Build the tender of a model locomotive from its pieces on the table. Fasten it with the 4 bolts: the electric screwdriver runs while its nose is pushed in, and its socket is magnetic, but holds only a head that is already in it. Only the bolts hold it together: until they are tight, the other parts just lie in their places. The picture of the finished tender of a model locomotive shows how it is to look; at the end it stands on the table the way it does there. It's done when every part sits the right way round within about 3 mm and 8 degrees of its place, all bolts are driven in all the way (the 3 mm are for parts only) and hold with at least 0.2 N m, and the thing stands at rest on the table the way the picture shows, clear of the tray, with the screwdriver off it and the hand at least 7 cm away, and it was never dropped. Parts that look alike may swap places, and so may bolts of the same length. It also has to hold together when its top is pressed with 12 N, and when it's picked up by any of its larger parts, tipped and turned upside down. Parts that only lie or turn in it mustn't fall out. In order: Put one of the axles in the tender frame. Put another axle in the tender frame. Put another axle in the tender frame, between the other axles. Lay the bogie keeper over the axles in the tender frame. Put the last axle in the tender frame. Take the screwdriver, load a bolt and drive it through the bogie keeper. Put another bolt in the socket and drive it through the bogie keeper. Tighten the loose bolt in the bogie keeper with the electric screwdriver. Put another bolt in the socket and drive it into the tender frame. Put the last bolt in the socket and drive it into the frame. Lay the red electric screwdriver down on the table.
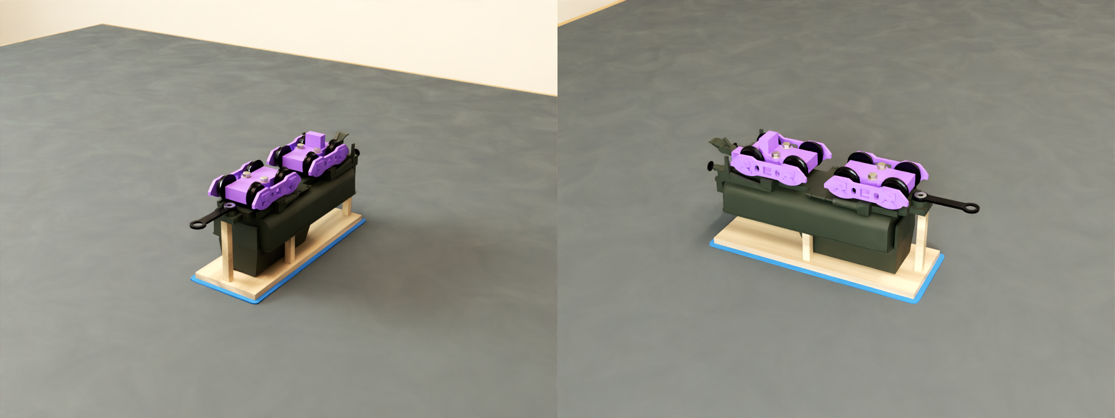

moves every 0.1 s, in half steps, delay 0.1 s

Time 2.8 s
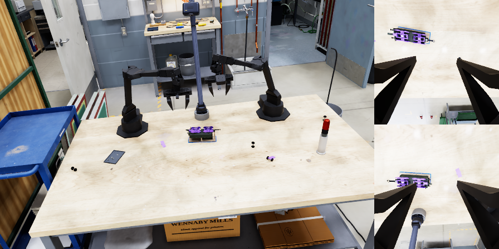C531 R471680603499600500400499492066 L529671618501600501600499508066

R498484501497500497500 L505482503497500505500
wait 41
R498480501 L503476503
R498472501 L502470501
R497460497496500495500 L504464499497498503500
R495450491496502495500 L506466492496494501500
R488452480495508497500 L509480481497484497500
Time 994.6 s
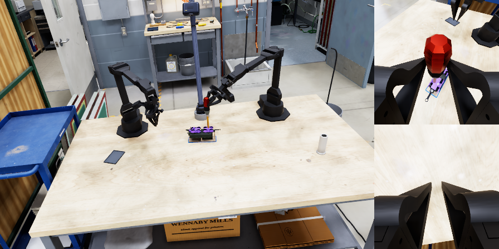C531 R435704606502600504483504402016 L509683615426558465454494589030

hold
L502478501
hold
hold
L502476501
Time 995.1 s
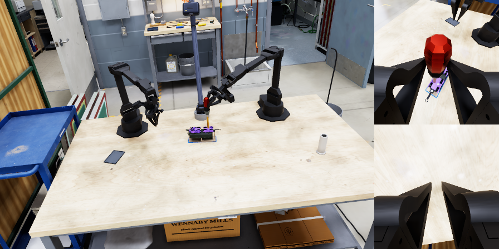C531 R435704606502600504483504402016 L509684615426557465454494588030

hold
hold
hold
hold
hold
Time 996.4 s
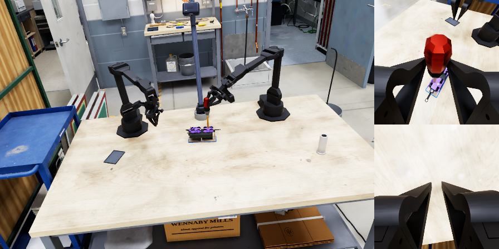C531 R435704606502600504483504402016 L510684615426557465454494588030

hold
hold
hold
hold
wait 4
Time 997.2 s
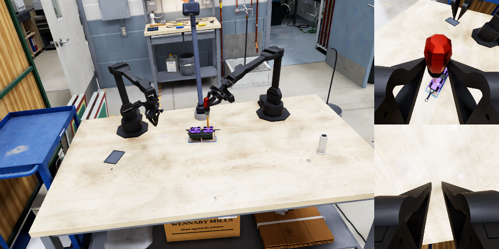C531 R435704606502600504483504402016 L510684615426557465454494588030

hold
hold
hold
hold
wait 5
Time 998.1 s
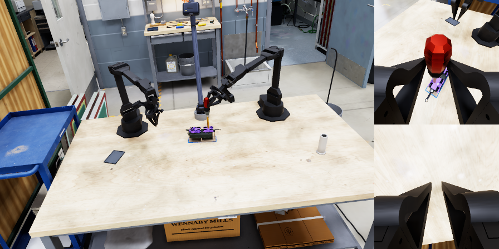C531 R435704606502600504483504402016 L510684615426557465454494588030

hold
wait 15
L501476502
L501478502
L501480502
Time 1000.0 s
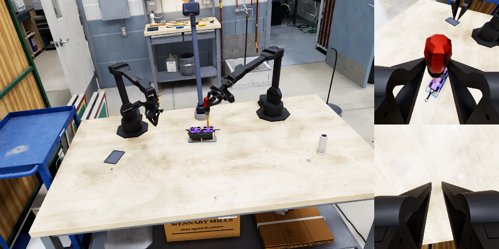C531 R435704606502600504483504402016 L510684615426557465454494588030

L501484502
L499486504
L499488504
L499488504
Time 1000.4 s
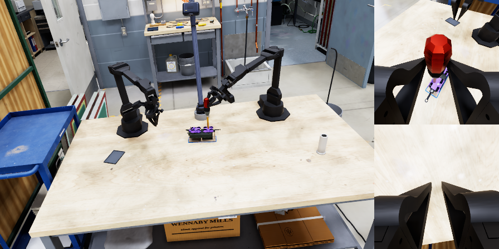C531 R435704606502600504483504402016 L510684615426557465454494588030

hold
hold
hold
hold
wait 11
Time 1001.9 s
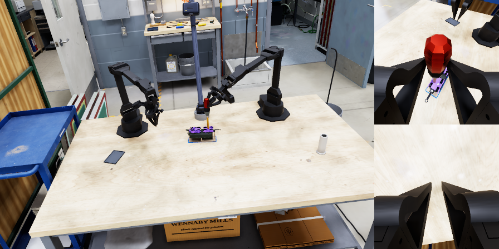C531 R435704606502600504483504402016 L510685615426557464454495588030

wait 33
L501484502
hold
L503486497496500501500
L507488494496500499500
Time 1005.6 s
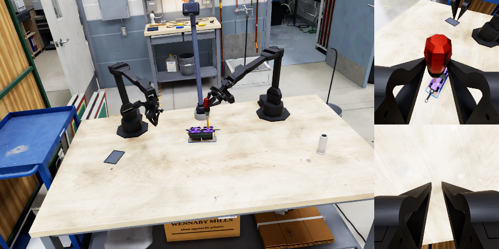C531 R435704606502600504483504402016 L510685615426557464454495589030

L504492501498502499500
L498494509502502499500
L498492507501502502500
L497490503
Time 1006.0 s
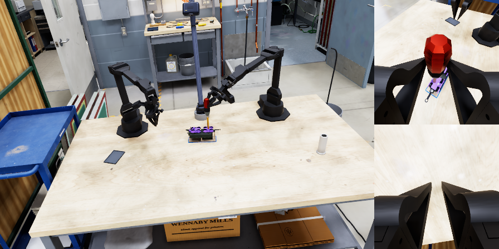C531 R435704606502600504483504402016 L510685615426557464454495588030

L500492500498500501500
L503494497
L501494498
L500494500
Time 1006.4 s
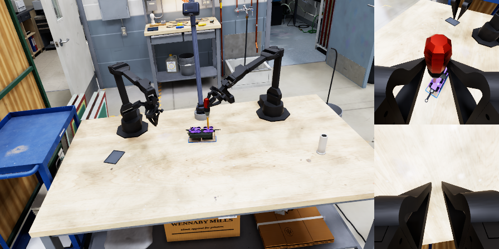C531 R435704606502600504483504402016 L510685615426557464454495588030

L500496500500502500500
L501498502
L500500500
L500502500501500498500
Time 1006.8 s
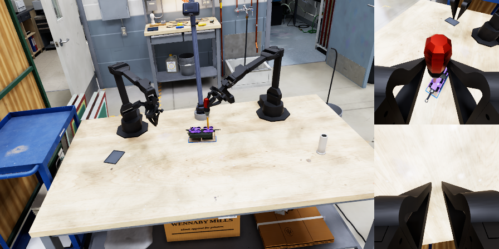C531 R435704606502600504483504402016 L509685615425557465455495589030

L500504500
L500506500
L500508500
L500510500
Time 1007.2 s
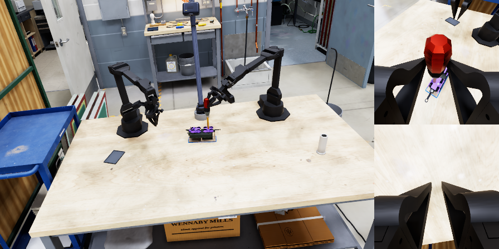C531 R435704606502600504483504402016 L510685615426557465454495589030

L500512500501502496500
L500514500
hold
L500514500
L500514500503500495500
